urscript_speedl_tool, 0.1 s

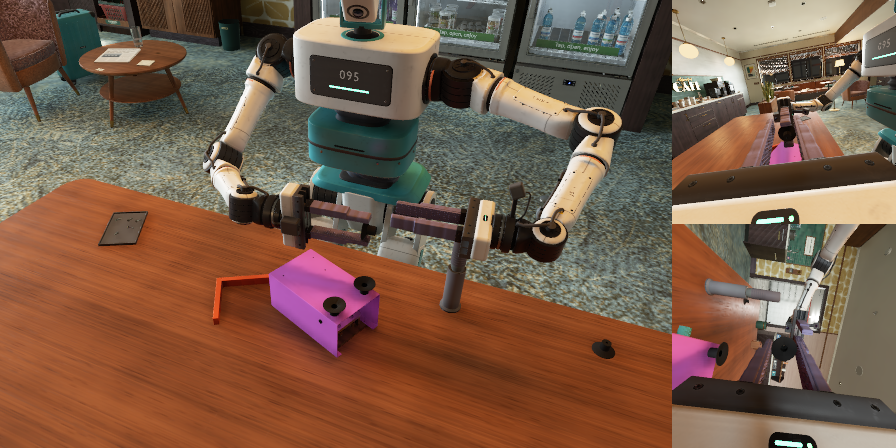R 57 598 811, 95 0 -31, -1 -100 0, 44. L 122 548 789, -95 1 31, 31 0 95, 36. Base. Camera 837, 0 59 81, 100 0 0

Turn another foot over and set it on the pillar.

speedl(in_tool([-0.005, -0.001, 0.007, 0.00, 0.00, 0.00]), a=5) # right
rq_move(177) # right
speedl(in_tool([0.000, 0.002, -0.012, 0.00, 0.00, 0.00]), a=5) # left
rq_move(184) # left
set_base([0.000, 0.000, 0.46])
